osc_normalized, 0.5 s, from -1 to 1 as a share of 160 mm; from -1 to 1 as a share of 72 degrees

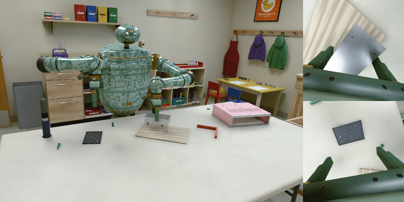R 400 -299 214, 1 0 -100, -93 38 0, 110. L 438 61 87, 1 1 -100, -95 31 -1, 97. Base. Camera 1591 -602 600, -84 46 -30, 47 88 4

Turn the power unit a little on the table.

[0.001, -0.002, -0.004, 0.000, 0.000, 0.000, -1.00, -0.004, 0.001, -0.002, -0.005, -0.002, -0.003, -0.47, 0.000, 0.000, 0.000]
